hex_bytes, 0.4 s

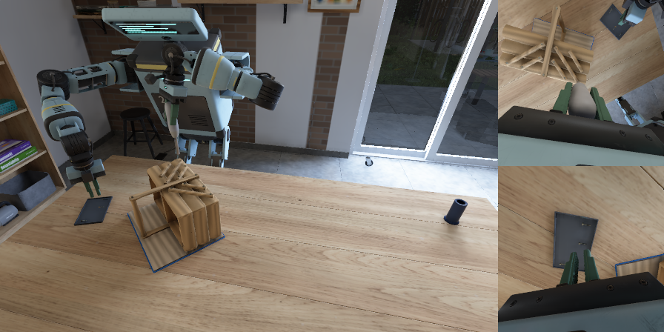R -581 631 794, 0 100 0, 84 0 54, 12. L -268 364 856, -20 97 -14, -61 -1 80, 33. Base. Camera 1468, 0 54 84, 100 0 0

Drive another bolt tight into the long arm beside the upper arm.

8107E5852801804458E3A800800800800800800FF9800800800
